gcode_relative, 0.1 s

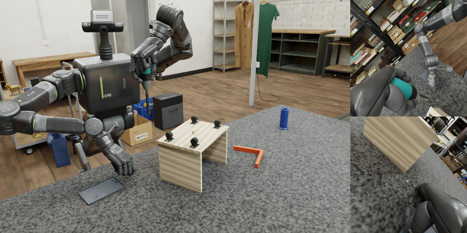R 468 -152 19, 0 0 -100, 87 50 0, 1, tips 18 35 106, 18 59 108, 7 43 74, -10 40 66, -21 39 60. L 519 -58 399, 0 1 -100, 11 99 1, 29, tips 15 -20 124, 23 -64 126, 7 -64 125, -10 -43 56, -22 -42 51. Base. Camera 1336 -492 600, -77 53 -35, 57 82 -4

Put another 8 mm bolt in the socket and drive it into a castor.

T1 G91 G1 X-0.9 Y1.0 Z-1.1 A0.0 B0.0 C0.0 S0.8
T2 G91 G1 X0.0 Y0.0 Z0.0 A0.0 B0.0 C0.0 S14.2
